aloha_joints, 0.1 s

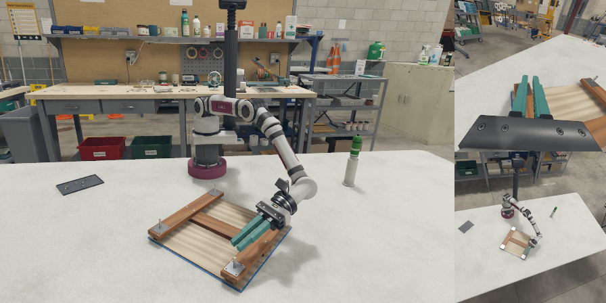R joints -27 76 56 127 -89 153, 587 37 849, 48 -82 -31, -85 -53 6, 10. Camera 1093 -66 1278, -92 13 -36, 13 99 2
[-0.466, 1.334, 0.979, 2.217, -1.561, 2.670, 0.13]

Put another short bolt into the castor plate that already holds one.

[-0.416, 1.190, 1.244, 2.142, -1.466, 2.616, 0.13]
